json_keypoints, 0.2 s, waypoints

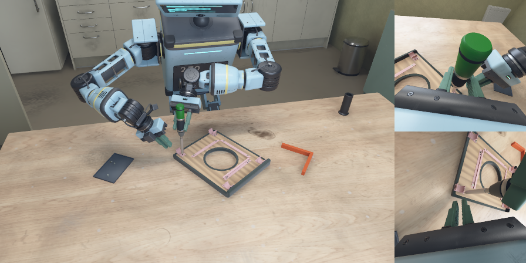R 512 -214 89, -1 56 -83, 38 76 52, 9. L 524 -159 174, 76 -35 -55, -42 -91 0, 31. Base. Camera 1480 -265 876, -79 14 -60, 18 98 -1
{"right": {"points": [513.0, -281.4, 187.8, 506.7, -225.0, 81.0, 517.9, -202.7, 96.2]}, "left": {"points": [433.5, -117.4, 239.6, 513.8, -182.6, 173.5, 535.1, -136.4, 173.5]}, "base": [0.0, 0.0, 0.000]}

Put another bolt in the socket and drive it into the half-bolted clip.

{"right": {"points": [516.0, -297.7, 188.1, 514.0, -248.5, 77.7, 516.1, -223.2, 92.9]}, "left": {"points": [433.6, -116.6, 236.1, 520.2, -167.8, 170.0, 528.6, -149.7, 169.9]}, "base": [0.0, -0.1, 0.000]}
